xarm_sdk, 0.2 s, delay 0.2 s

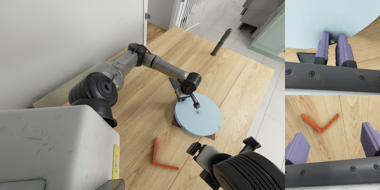R 362 38 274, 13 11 -98, 64 -77 0, 94. L 434 370 62, 0 0 -100, -99 -12 0, 16. Base. Camera 165 66 674, 4 49 -87, 100 -8 0
right.set_servo_cartesian([362.5, 38.1, 274.0, -180.0, -10.1, 40.0])
right.set_gripper_position(850)
left.set_servo_cartesian([434.3, 370.3, 62.4, 179.8, -0.1, -83.0])
left.set_gripper_position(146)
base.move(0.0, 0.0, 0.0)

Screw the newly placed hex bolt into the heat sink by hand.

right.set_servo_cartesian([362.2, 38.1, 273.8, -180.0, -10.1, 40.0])
left.set_servo_cartesian([434.1, 370.4, 61.8, 179.8, -0.1, -70.3])
